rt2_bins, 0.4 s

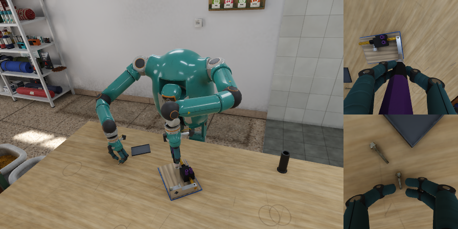R 465 -216 18, 1 4 -100, 15 99 4, 17, tips 0 -18 129, 12 16 131, -12 16 131. L 566 191 238, -1 2 -100, 87 50 0, 16, tips 0 16 145, 12 -16 146, -12 -19 146. Base. Camera 1220 502 906, -77 -37 -53, -38 92 -9

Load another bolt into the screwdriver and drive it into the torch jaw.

0 128 128 128 128 128 128 221 128 128 128 128 128 128 128 128 128 127 128 123 128 128 128 253 128 128 128 128 128 128 128 128 128 128 128 128
